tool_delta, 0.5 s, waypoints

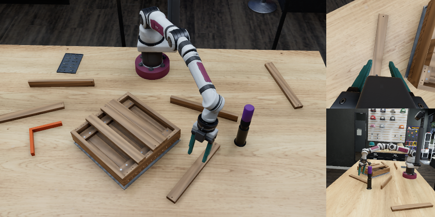R 115 1007 680, -16 97 -17, -82 -3 57, 50. Camera 1080, -1 74 67, 100 1 0

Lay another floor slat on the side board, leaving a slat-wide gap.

R490489525502501506500
